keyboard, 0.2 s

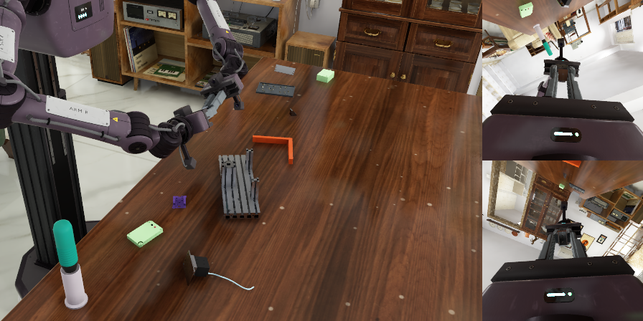R -65 631 1200, 42 11 90, -81 50 32, 30. L -56 627 1230, -29 11 -95, 81 -50 -31, 17. Base. Camera 873, 2 54 84, 100 -4 0

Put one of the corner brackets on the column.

R> x30 L> x17
